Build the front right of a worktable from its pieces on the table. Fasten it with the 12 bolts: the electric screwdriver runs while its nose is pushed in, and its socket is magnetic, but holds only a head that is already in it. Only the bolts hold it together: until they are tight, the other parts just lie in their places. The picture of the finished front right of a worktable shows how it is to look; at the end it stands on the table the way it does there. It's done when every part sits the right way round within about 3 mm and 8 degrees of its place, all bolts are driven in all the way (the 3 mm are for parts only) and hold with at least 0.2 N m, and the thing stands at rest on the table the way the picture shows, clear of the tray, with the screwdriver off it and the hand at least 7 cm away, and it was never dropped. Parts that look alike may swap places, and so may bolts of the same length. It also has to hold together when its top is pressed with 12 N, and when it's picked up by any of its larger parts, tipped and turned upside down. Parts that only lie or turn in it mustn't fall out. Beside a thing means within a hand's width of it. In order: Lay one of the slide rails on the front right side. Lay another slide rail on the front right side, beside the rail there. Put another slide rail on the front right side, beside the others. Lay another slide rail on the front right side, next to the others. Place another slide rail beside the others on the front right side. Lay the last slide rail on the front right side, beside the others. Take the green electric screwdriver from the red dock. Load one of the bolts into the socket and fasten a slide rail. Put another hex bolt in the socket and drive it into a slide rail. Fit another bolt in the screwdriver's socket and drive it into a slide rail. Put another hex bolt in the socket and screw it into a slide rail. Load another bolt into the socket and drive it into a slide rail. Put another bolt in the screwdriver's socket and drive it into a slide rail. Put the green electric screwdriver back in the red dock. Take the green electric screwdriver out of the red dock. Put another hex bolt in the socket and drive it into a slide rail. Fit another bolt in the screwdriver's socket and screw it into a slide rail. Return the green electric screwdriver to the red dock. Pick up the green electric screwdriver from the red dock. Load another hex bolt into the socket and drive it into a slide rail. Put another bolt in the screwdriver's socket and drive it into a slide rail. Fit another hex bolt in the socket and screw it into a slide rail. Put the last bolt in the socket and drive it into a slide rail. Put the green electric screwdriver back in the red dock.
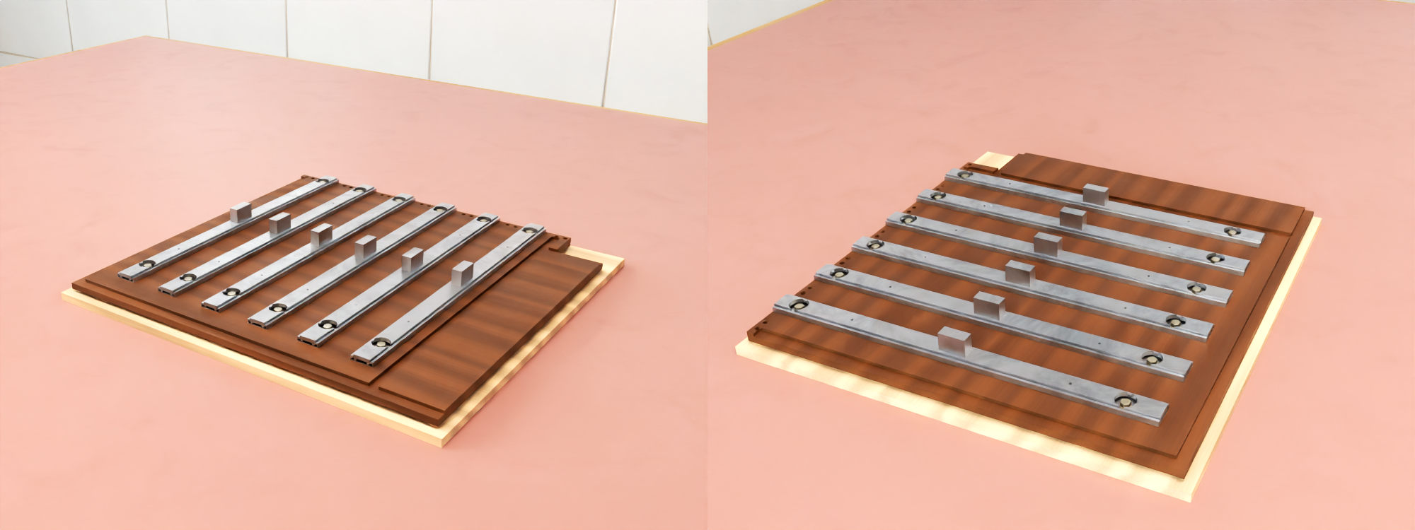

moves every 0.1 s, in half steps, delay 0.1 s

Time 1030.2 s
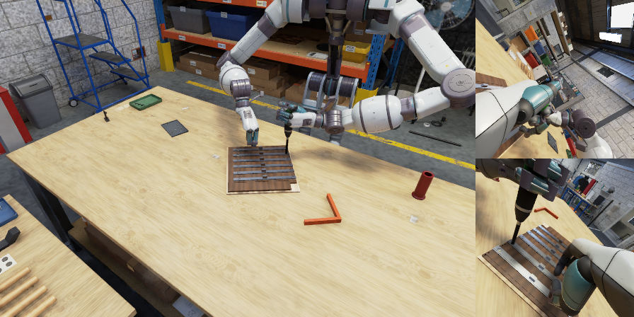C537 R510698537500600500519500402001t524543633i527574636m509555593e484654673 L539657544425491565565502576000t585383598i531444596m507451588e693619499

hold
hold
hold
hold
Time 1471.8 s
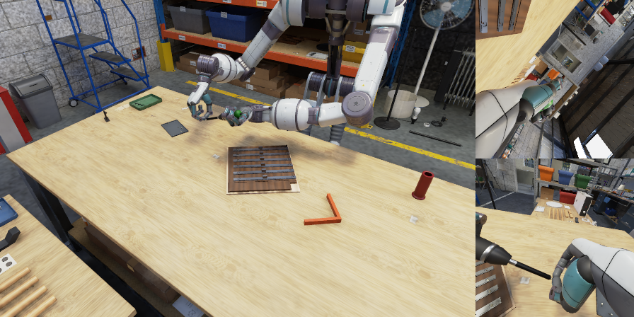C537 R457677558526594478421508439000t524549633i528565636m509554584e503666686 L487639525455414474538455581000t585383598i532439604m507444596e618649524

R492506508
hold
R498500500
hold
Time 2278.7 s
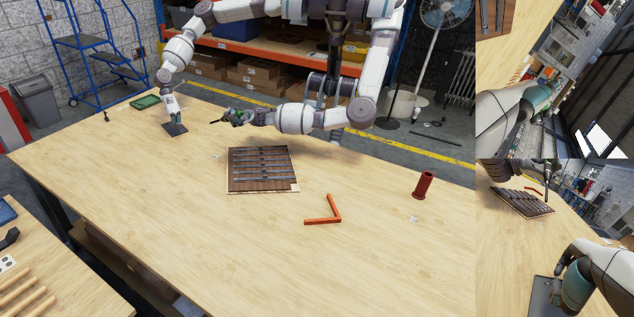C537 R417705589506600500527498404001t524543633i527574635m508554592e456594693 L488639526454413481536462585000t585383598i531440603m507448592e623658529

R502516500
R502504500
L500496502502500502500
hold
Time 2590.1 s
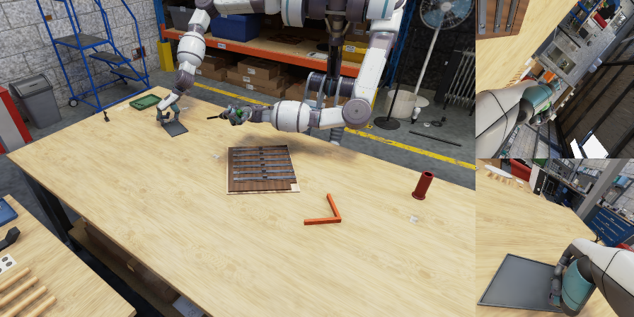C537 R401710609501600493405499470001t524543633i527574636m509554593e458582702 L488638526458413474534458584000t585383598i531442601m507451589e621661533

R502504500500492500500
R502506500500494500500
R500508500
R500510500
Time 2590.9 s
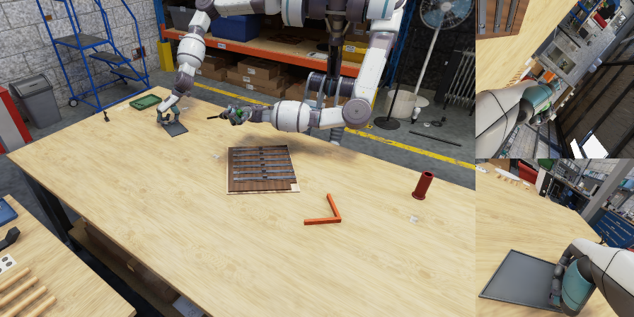C537 R401713608501600493406499465000t524543633i527573635m509554593e458584703 L488638526458413474534458584000t585383598i531442601m507451589e621661533

hold
hold
Ri500501500
hold
hold
hold
hold
Ri499501501
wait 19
Ri499502501
hold
hold
hold
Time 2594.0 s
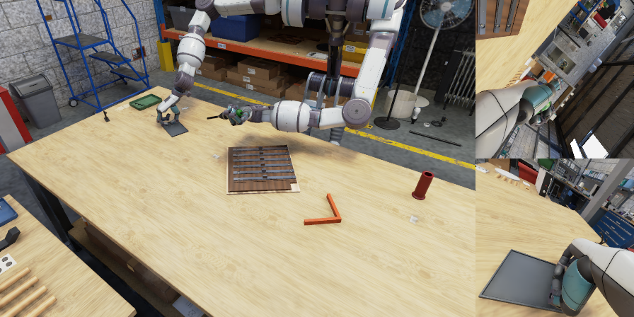C537 R401712608501600493406499465001t524543633i527574635m509554593e458584702 L488638526458413474534458584000t585383598i531442601m507451589e621661533

hold
hold
R502502502i500501501
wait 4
Ri499500501
hold
Ri500499501
R500502502t500504500i500496500
Ri501494500
Rt500504501i501494500
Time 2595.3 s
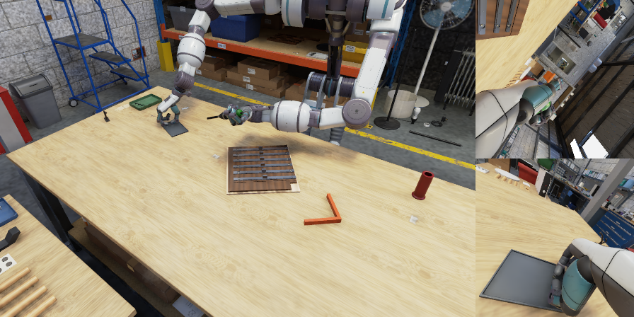C537 R401712608501600493406499465000t524543633i527573636m509554593e458583702 L488638526458413474534458584000t585383598i531442601m507451589e621661533

Rt500503500i500495500
Rt500503500i500496500
Rt500504500
R500502500t501500500i500499500
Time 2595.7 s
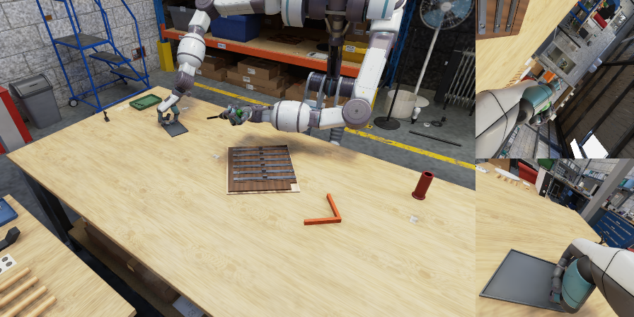C537 R401712608501600493406499465000t524548633i528566635m509554593e458583703 L488638526458413474534458584000t585383598i531442601m507451589e621661533

R500498500t501502499i501497499m500500498
R500500500m500499496
R500506500
R500506500m500500496
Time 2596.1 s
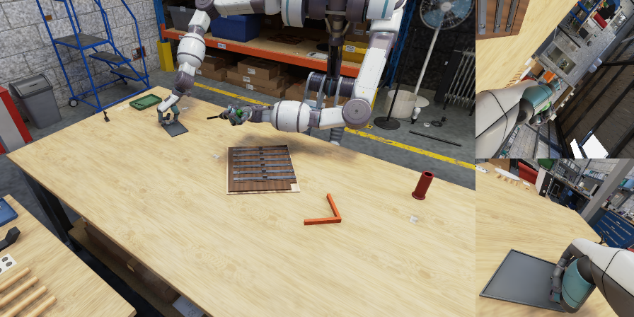C537 R401712608501600493406499465000t524548633i528565636m509554591e458583702 L488638526458413474534458584000t585383598i531442601m507451589e621661533

Rm500500496
hold
Rm500500497
Ri500498499m500501498
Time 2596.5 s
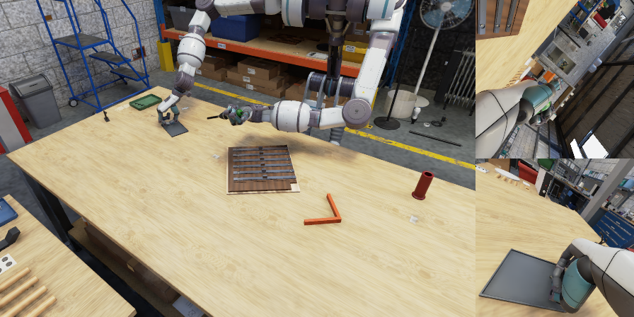C537 R401713608501600493406499465000t524549633i528565635m509553586e458584703 L488638526458413474534458584000t585383598i531442601m507451589e621661533

Rm500501498
hold
hold
hold
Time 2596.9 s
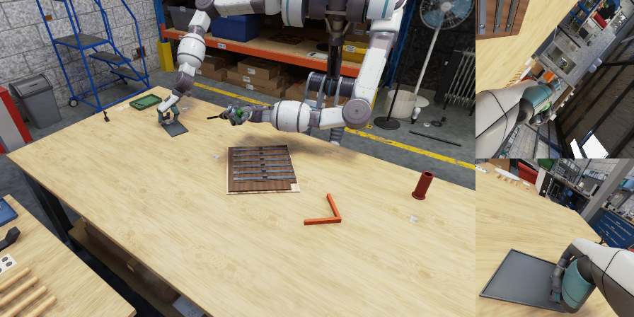C537 R401713608501600493406499465000t524549633i528565635m509554584e458584703 L488638526458413474534458584000t585383598i531442601m507451589e621661533

hold
hold
R500500500
R500494502
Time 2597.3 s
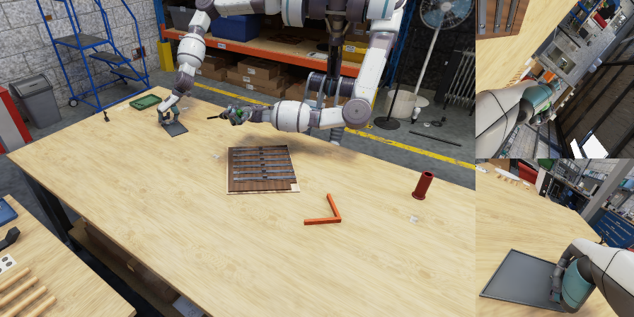C537 R401713608501600493406499465000t524549633i528565635m509554584e458584703 L488638526458413474534458584000t585383598i531442601m507451589e621661533

R500486502
R500478500
R500480500
R502490500
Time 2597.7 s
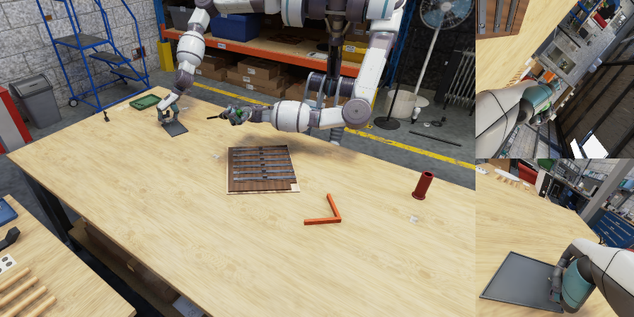C537 R401709609501600493406499465000t524548633i528565635m509554584e458580702 L488638526458413474534458584000t585383598i531442601m507451589e621661533

hold
hold
hold
hold
hold
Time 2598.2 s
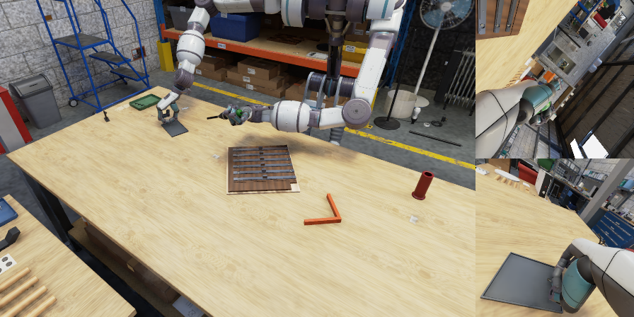C537 R401709609501600493406499465000t524548633i528565635m509554584e457579702 L488638526458413474534458584000t585383598i531442601m507451589e621661533

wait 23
Ri500499499m500500501
R500500500500504500500t500499500i499503500m500500504
R500500502500508500500t500496500i499507500m500500507
R502502502500508500500t500495500i499508500m500500503
R502502502500508500500m500500503
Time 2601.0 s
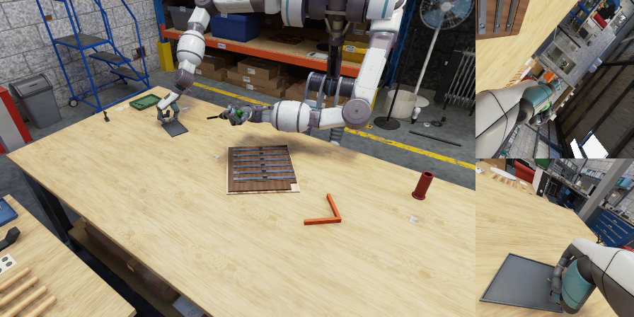C537 R402709609501600493405499468000t524546633i527569635m509554589e457580702 L488638526458413474534458584000t585383598i531442601m507451589e621661533

R502500502500508500500m500500503
Rt500499500
R502498500500502500500m500500503
hold
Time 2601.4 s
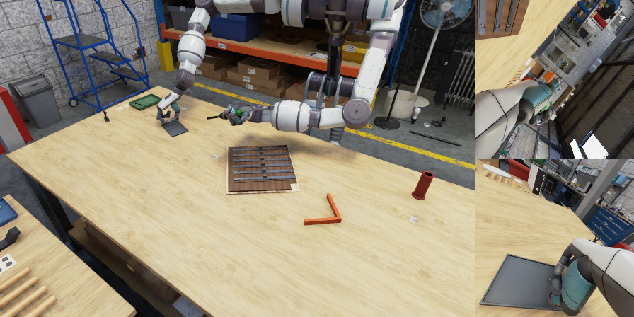C537 R402709609501600493404499472000t524543633i527574635m509554592e458580702 L488638526458413474534458584000t585383598i531442601m507451589e621661533

R500500500
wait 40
R500500500500498500500
R502500500500494500500
R502502500500492500500
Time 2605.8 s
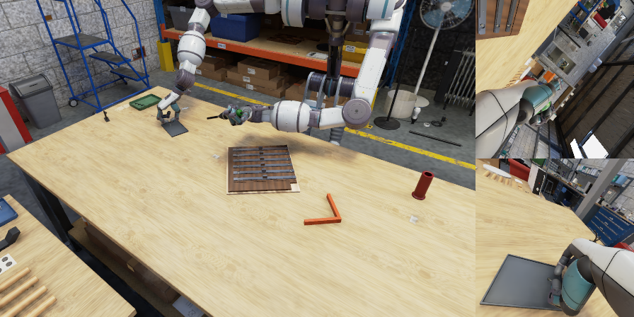C537 R402709609501600493404499472000t524543633i527574635m509554593e458580702 L488638526458413474534458584000t585383598i531442601m507451589e621661533

R502504500500490500500
R502504498498490500500
R502504498498490500500
R502504498500490500500
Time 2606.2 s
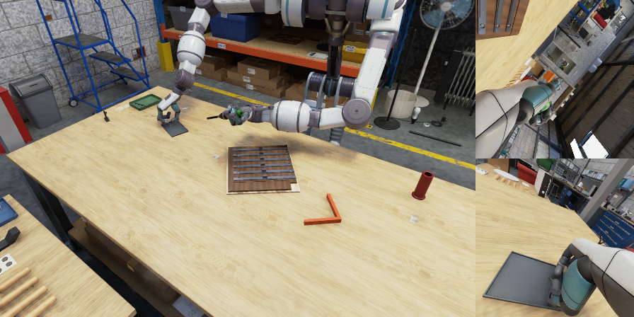C537 R402710608501600493406499465000t524543633i527574635m509554593e458580702 L488638526458413474534458584000t585383598i531442601m507451589e621661533

R502504498500490500500
R502504498500490500500
R502506498500492500500
R502508498
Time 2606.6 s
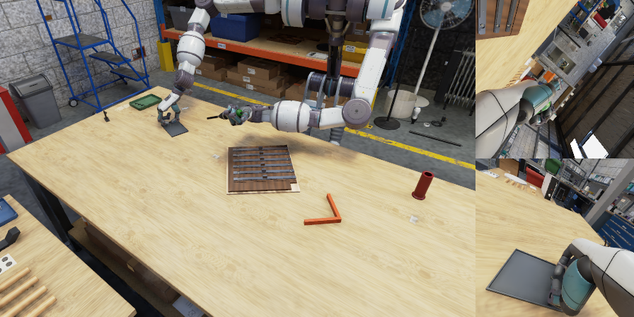C537 R403711608502600493409499458000t524543633i527574635m509554593e458580702 L488638526458413474534458584000t585383598i531442601m507451589e621661533

R502508500500498500500
R502508500
R502508500
R502508500
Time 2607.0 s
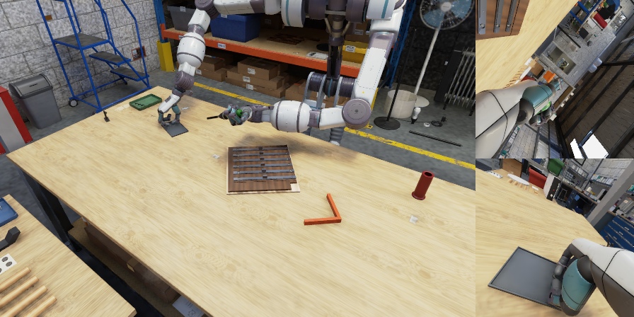C537 R403713607502600493410499457000t524543633i527574635m509554593e458582703 L488638526458413474534458584000t585383598i531442601m507451589e621661533

R500500500
Ri500500501
R498500500
hold
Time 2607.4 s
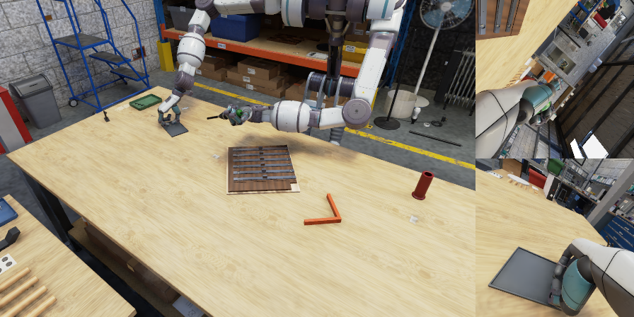C537 R403712607502600493410499457000t524543633i527573635m509554593e458582703 L488638526458413474534458584000t585383598i531442601m507451589e621661533

hold
hold
hold
hold
hold
hold
Ri499501500
hold
hold
hold
hold
hold
Ri500501501
hold
Rt500499500
hold
hold
hold
hold
Rt500501500
hold
Ri499500500
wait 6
R500500500
R498500498
Ri499500501
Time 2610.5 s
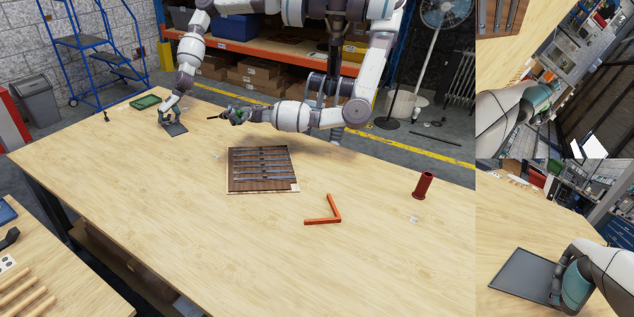C537 R403712607502600493410499457000t524543633i527574635m509554593e458582703 L488638526458413474534458584000t585383598i531442601m507451589e621661533

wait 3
Ri499501500
hold
Rt500502500i500497500
Rt500505500i501495500
hold
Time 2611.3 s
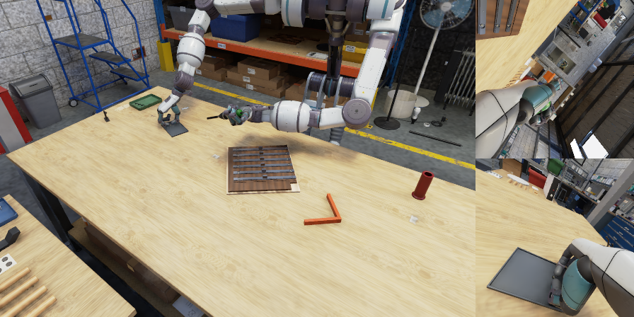C537 R402712607502600493410499457000t524544633i527572636m509554593e458583703 L488638526458413474534458584000t585383598i531442601m507451589e621661533

Rt500504500i501495500
Rt500503500i500496500
R500502500t500504500
Rt500501499i500499499m500500499
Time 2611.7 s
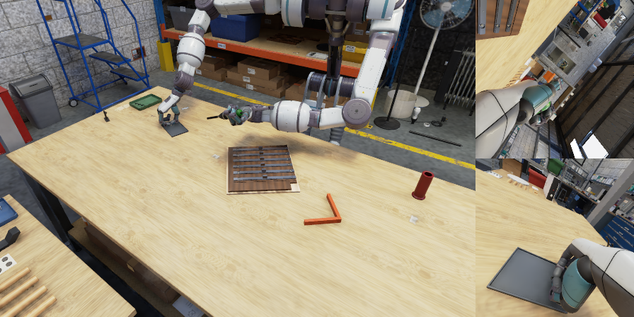C537 R402712607502600493410499457000t524549633i528566636m509554593e458583703 L488638526458413474534458584000t585383598i531442601m507451589e621661533

Rt500502499i500497499m500500496
hold
Rm500500496
R500504502m500500496
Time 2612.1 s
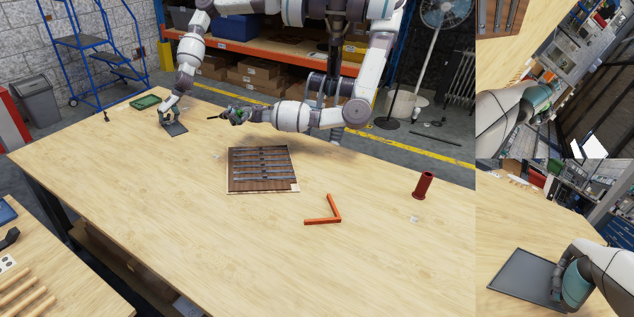C537 R402712607502600493410499457000t524549633i528565635m509554590e458583703 L488638526458413474534458584000t585383598i531442601m507451589e621661533

Ri500498499m500500496
Rm500500496
R500502500
hold
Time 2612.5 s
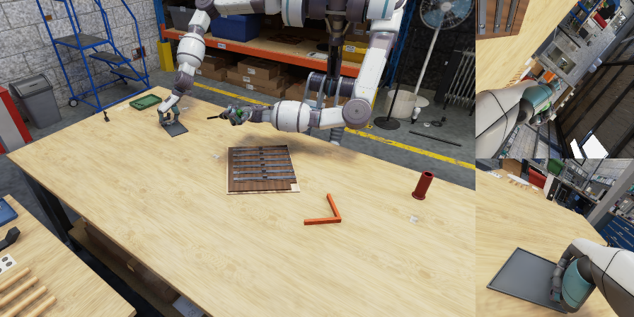C537 R402713607502600493410499457000t524549633i528565635m509554585e458583703 L488638526458413474534458584000t585383598i531442601m507451589e621661533

hold
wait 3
R500498502
R500492502
R498484500t501502499
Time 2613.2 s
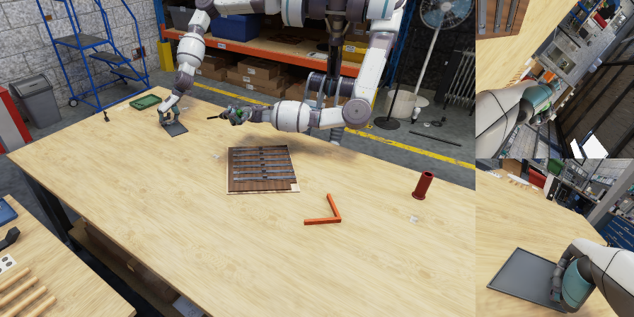C537 R402712608502600493410499457000t524549633i528565635m509554584e458583703 L488638526458413474534458584000t585383598i531442601m507451589e621661533

R498480500
R498486502
R500494502
hold
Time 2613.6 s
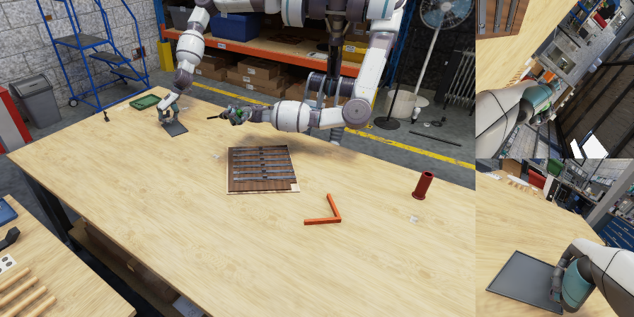C537 R402709608502600493410499457000t524549633i528565635m509554584e457579702 L488638526458413474534458584000t585383598i531442601m507451589e621661533

hold
hold
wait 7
Ri500499500
hold
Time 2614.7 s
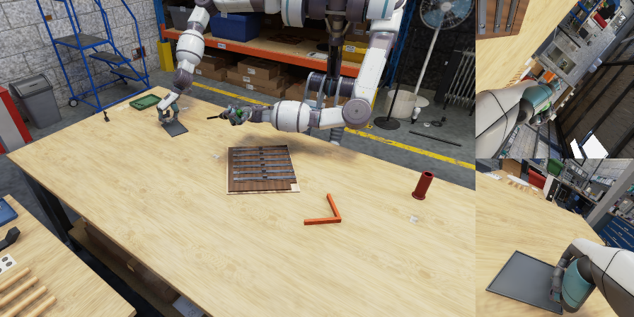C537 R402709608502600493410499457000t524549633i528565635m509554584e457579702 L488638526458413474534458584000t585383598i531442601m507451589e621661533

Rt500503498
hold
hold
hold
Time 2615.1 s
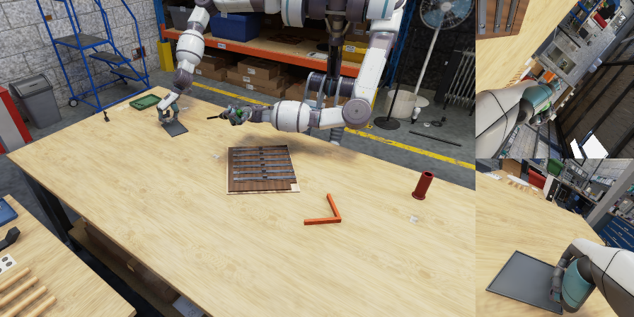C537 R402709608502600493410499457000t524549633i528565635m509554584e457579702 L488638526458413474534458584000t585383598i531442601m507451589e621661533

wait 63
R500494500
R500478500
R499466496505502497500
R504470491515508493500
